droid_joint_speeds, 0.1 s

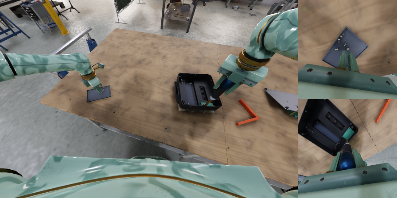R joints 93 63 -75 121 134 -123 -41, 425 -283 216, -1 0 -100, -62 -79 0, 35. L joints 99 50 -117 87 112 -74 -166, 524 331 36, -1 1 -100, -70 -71 0, 7. Torso joints 275. Base. Head 3 58. Camera 161 3 536, 53 2 -85, 5 -100 0

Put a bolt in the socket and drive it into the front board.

[-0.06, 0.01, 0.01, 0.01, -0.07, 0.04, -0.03, 0.77, 0.00, 0.00, 0.00, 0.00, 0.00, 0.00, 0.00, 0.92, 0.000, 0.000, 0.000, 0.00, 0.00, 0.00]
